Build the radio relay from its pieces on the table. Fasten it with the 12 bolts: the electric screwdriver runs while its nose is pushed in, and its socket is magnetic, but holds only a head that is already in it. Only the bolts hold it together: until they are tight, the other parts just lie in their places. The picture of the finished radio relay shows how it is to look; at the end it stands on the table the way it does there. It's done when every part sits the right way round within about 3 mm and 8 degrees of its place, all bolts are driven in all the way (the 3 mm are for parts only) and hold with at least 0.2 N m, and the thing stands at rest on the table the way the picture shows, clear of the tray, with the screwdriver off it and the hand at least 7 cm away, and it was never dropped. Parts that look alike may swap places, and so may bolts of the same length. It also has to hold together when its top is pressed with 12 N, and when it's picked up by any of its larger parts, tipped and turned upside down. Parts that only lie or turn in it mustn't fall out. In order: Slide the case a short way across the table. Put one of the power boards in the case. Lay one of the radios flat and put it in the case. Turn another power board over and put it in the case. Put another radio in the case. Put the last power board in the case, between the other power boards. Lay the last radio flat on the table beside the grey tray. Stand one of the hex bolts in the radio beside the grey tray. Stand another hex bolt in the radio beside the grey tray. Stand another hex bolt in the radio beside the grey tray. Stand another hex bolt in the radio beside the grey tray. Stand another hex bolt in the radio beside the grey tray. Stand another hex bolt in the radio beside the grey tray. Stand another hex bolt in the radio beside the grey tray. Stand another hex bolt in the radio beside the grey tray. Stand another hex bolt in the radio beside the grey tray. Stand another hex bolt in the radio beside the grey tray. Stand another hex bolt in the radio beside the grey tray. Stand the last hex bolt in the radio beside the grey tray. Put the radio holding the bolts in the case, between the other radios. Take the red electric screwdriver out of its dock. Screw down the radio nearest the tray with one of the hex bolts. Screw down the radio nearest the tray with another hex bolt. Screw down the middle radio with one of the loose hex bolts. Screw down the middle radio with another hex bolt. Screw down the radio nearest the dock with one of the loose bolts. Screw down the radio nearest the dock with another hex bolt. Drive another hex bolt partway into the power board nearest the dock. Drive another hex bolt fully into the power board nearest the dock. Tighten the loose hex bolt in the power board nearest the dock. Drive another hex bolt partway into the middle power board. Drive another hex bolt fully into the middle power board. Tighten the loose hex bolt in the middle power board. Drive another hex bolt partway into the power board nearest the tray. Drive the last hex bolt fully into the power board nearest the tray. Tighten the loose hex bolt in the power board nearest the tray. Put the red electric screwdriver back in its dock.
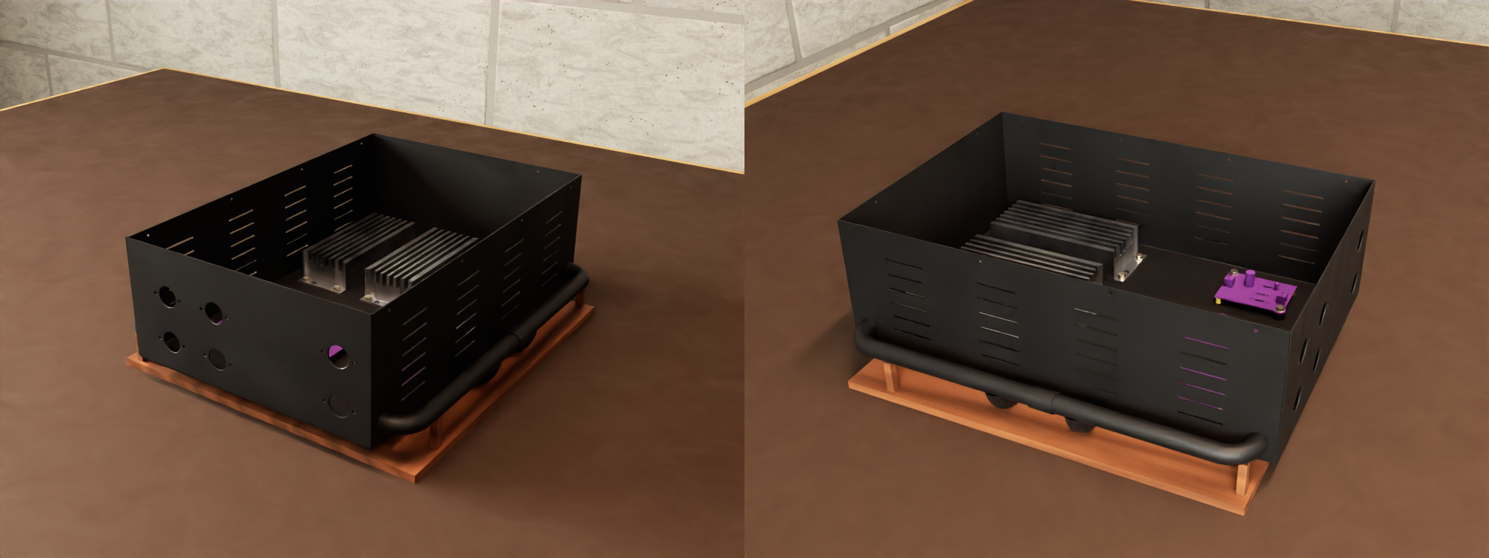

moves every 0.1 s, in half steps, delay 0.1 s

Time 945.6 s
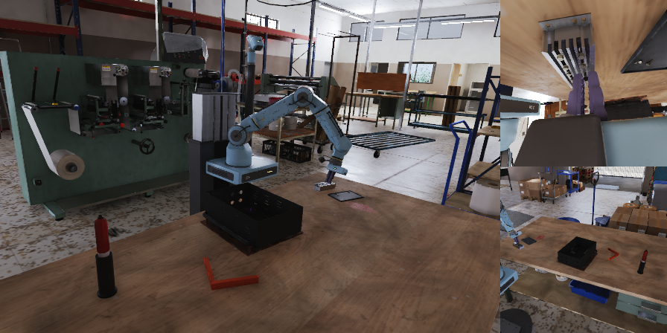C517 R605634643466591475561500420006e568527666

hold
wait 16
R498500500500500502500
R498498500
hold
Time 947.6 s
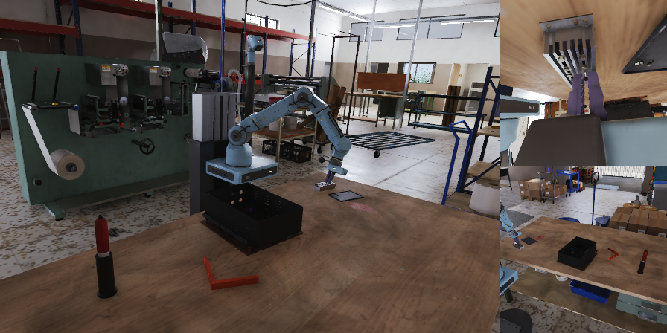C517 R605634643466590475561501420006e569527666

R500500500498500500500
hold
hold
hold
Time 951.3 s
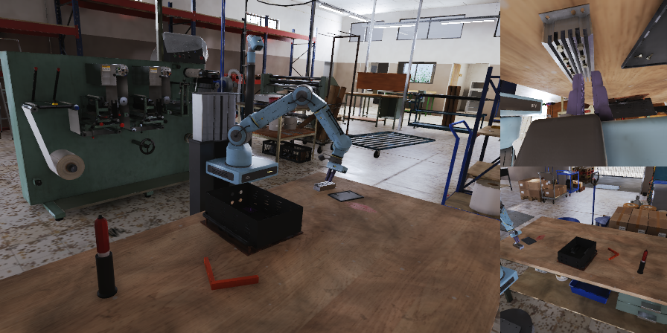C517 R605631642467591477557500418010e567525665

R510508451512526480500
R511508447511528478500
R513508447511528478500
R510506449509528477500
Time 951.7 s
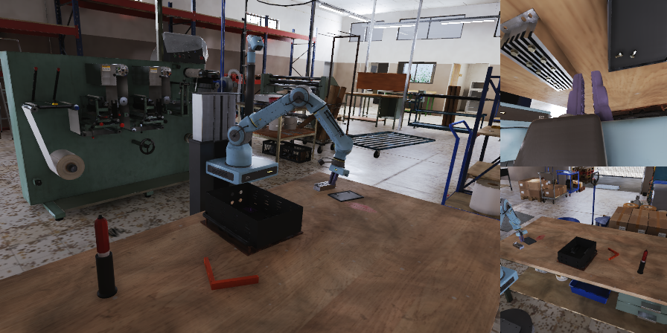C517 R607632631478597490540500409010e562526653

R512506449507528477500
R509506453506526479500
R509506457504522482500
R508502469503514486500
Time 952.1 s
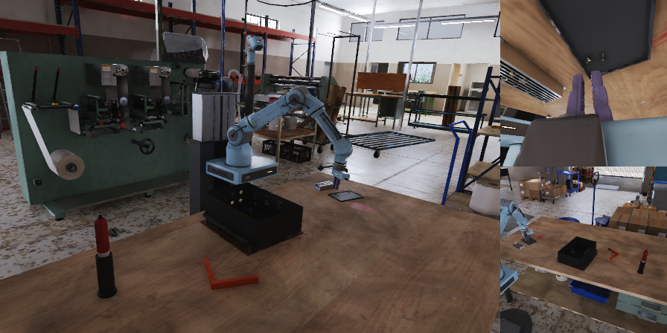C517 R609634620493600499521500402010e557527643

R505500483502508490500
R502502492501504496500
hold
R500500500
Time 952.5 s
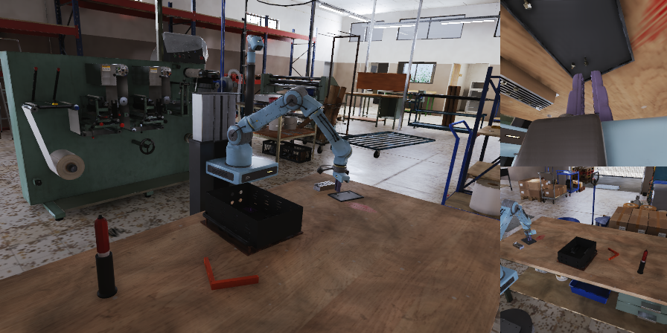C517 R611634616500600501513501401010e555528639

hold
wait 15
R500504500500502500500
R502512500
R502518500500504500500
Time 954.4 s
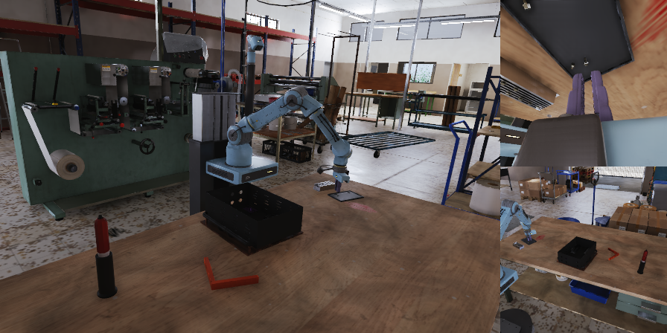C517 R611634616500600501513501401010e555528639

R502520500498506500500
R502520500
R500518500
R500512498
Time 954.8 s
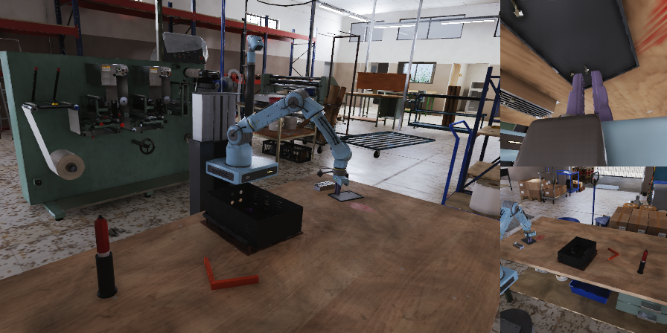C517 R611639616500600500510500400010e557531639

R500508500
hold
R500502500500500500497
R500500500500500500504
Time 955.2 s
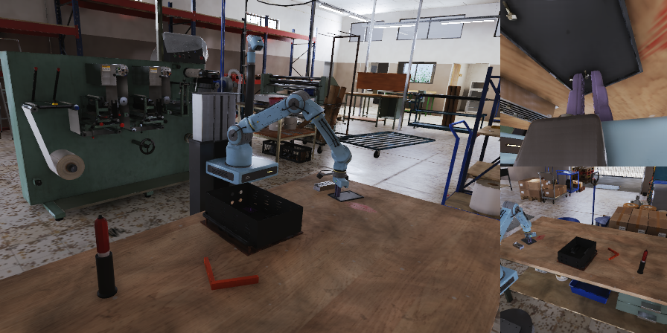C517 R611641616500600500510500400010e558532639

hold
R500500500500500500505
hold
hold
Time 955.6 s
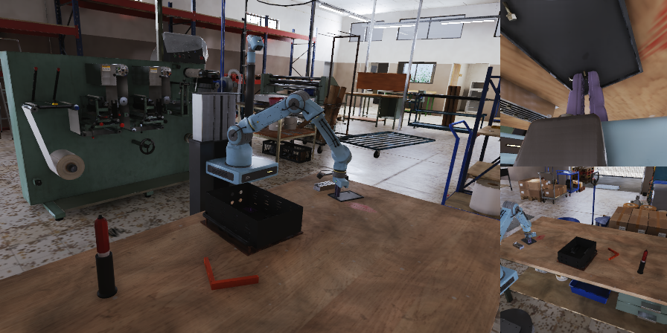C517 R611641616500600500510500400006e558532639

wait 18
R498496500
R498488500
R497480505500498502500
R493476517500492508500
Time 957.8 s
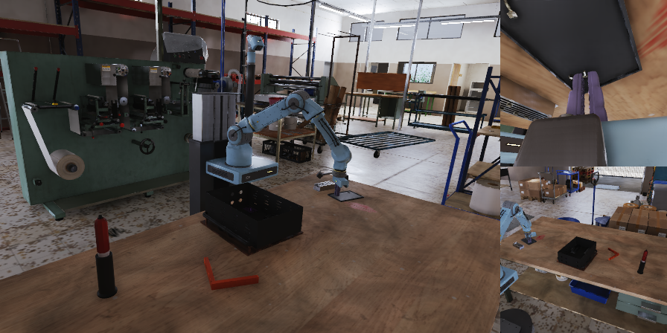C517 R611640616500600500510500400006e557531639

R488476528499486514500
R484482538496480518500
R483488544494476521500
R481492545493474523500
